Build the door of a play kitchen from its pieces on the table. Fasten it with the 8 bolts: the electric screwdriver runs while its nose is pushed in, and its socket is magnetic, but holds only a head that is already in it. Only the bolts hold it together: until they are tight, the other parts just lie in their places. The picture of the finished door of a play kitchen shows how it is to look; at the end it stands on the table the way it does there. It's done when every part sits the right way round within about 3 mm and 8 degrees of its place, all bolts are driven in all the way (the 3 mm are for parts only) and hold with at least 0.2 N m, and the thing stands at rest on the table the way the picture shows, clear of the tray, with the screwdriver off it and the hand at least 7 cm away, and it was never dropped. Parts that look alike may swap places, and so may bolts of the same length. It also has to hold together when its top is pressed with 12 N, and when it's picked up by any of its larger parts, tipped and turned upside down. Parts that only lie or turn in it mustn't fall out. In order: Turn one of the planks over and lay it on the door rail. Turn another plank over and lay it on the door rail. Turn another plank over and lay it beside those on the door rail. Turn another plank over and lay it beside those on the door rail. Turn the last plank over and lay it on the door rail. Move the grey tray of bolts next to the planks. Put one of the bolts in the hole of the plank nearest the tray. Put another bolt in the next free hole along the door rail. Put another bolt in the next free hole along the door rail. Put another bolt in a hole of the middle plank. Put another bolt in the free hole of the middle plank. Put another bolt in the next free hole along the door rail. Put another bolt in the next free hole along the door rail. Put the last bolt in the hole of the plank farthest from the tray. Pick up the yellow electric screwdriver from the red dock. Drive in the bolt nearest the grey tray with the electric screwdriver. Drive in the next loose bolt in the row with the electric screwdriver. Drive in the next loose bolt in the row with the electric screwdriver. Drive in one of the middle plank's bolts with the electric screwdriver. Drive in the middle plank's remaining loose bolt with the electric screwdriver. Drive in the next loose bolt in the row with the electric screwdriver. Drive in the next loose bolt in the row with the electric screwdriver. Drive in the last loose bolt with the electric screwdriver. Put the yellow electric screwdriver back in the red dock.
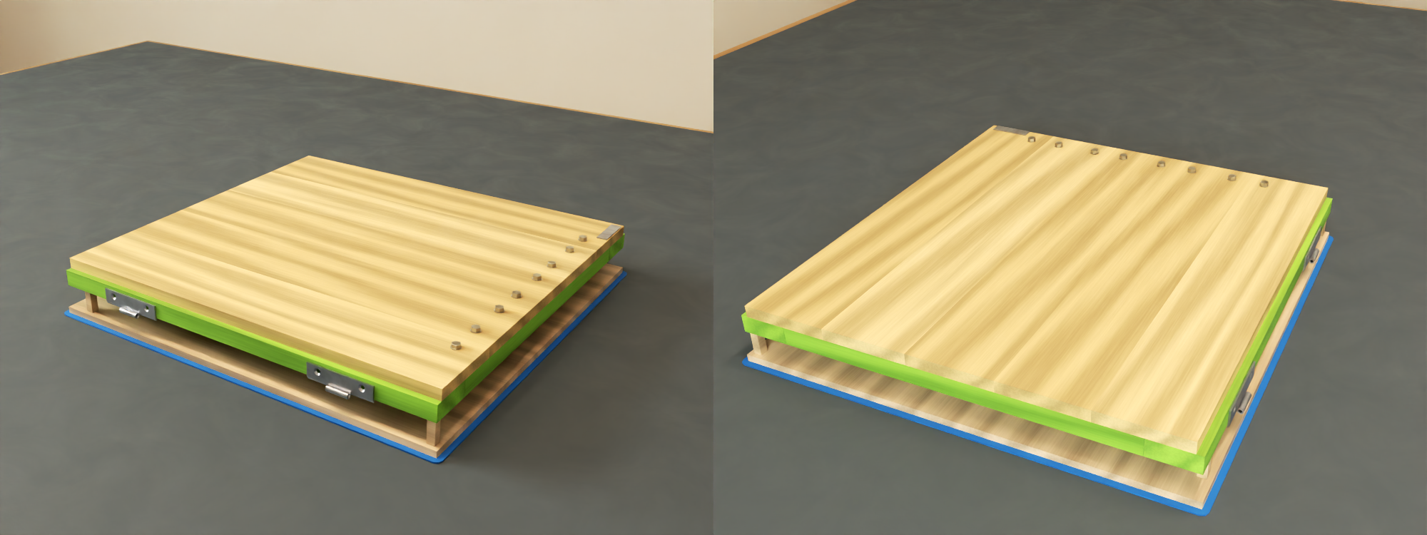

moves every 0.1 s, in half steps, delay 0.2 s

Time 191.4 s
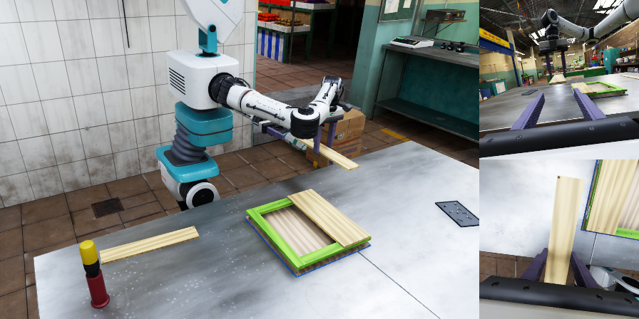C528 R587656567501600498414500450056e553600501 L561660610550496413413499450075e467646708

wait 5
L505496491
L512492480503500501500
L524488463505500502500
L533482446505498502500
L535482441505498502500
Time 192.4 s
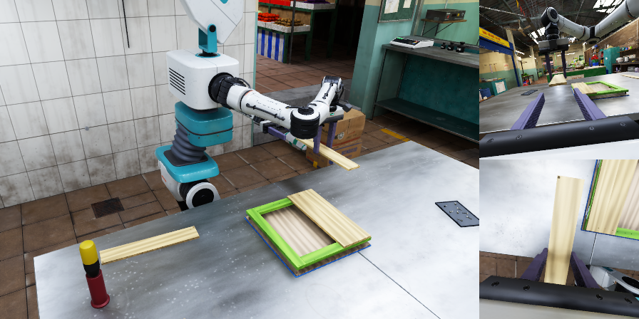C528 R587656567501600498414500450056e553600501 L563659607550497413413499450075e468646707

L531488443
L530494451
L524498458
L518500469
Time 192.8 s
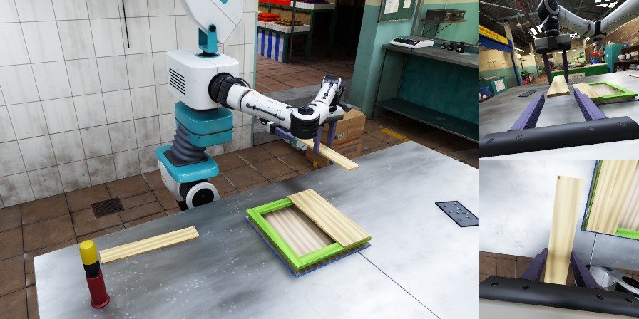C528 R587656567501600498414500450056e553600501 L571656593550500414414499450075e480644699

L512500480
L507500491
hold
hold
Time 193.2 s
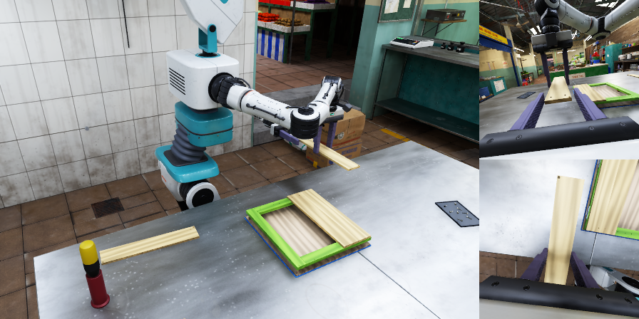C528 R587656567501600498414500450056e553600501 L574656588550500414414499450075e484644694

L498498501502500499460
L498500501502500499460
L500500500500500500460
hold
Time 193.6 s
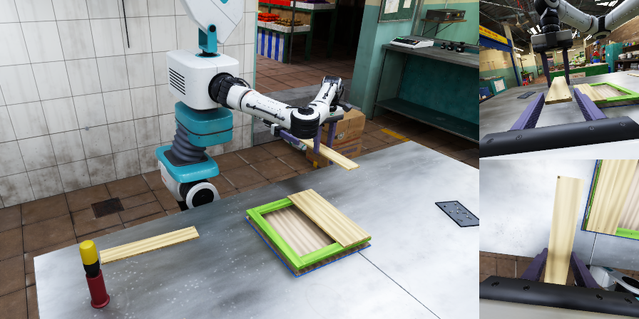C528 R587656567501600498414500450056e553600501 L574656588551500414414500449075e484644694

L499500498500500500460
L499500498500500500490
L499500498500500500490
L499500498500500500490
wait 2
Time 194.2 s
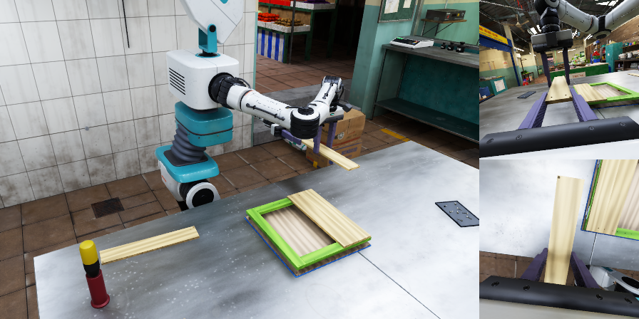C528 R587656567501600498414500449056e553600501 L574656588551500414414500449056e484644694

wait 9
R501500502500500500524
hold
hold
hold
R499500498500502500500
R499500498
hold
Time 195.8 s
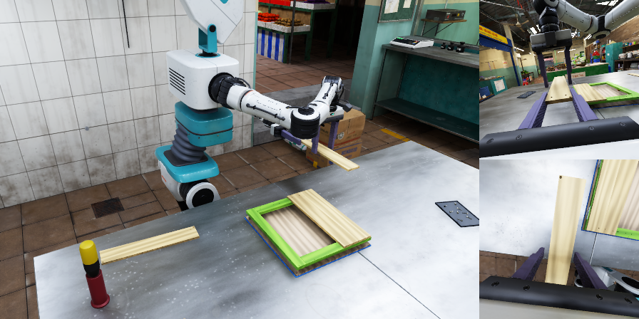C528 R587656567501600498414500449080e553600501 L574656588551501414414500449056e484644694

hold
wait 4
R500494500
R500482500
R502466499
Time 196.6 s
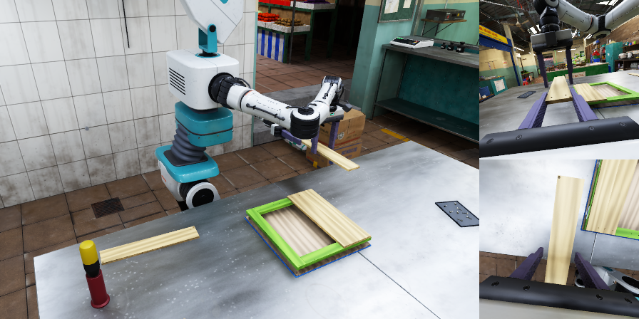C528 R587656567500600498414500450080e553600501 L574656588551501414414500449056e484644695

R505452496
R507452491500498500500 L500500500496500506500
R511464485500496500500 L500500500491500514500
R512480482 L501498502482500531500
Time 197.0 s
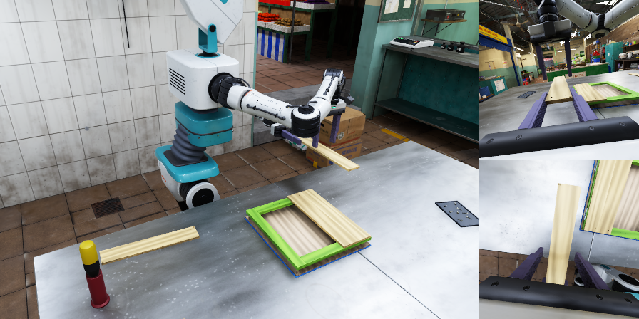C528 R587648566501600499414500450080e554599502 L574656588551501414414499449056e484644695

R509494484 L501498502469500551500
L500498500460500563500
R501502497 L500500500459500570500e511482506
L500500500458500573500
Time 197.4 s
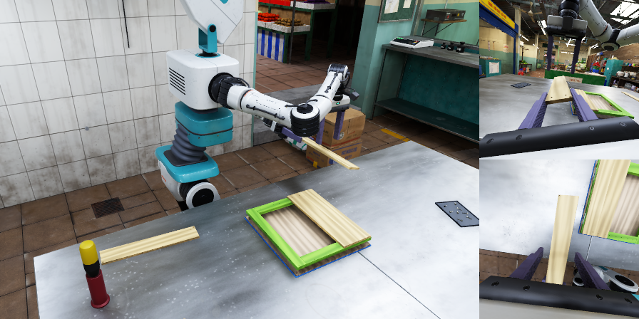C528 R589644563501600499414500448080e553598501 L574656588551500414422458454056e485642696

L500500500456500573500
L500500500456500573500
L500498500456500573500e514478507
L500498500456500573500
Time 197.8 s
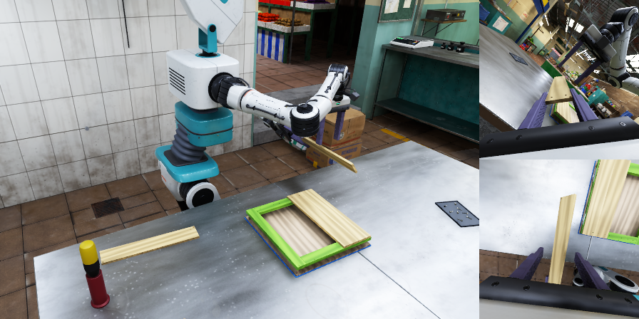C528 R590644563501600499414500448080e553598501 L574656588550501414460412476056e488638697

L500498500458500573500
L500498500457500571500
L497500499456500573500
L500500500456500573500
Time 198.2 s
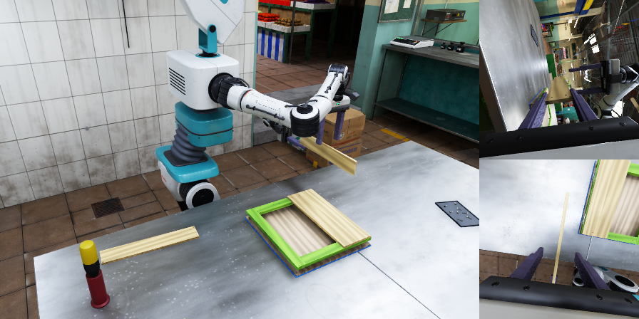C528 R590644563501600498414500448080e553598501 L575656589550501414508400504056e490634698

L500500500456500573500
L500500500457500575500e517470500
L498500501455500576500
L500500500456500573500
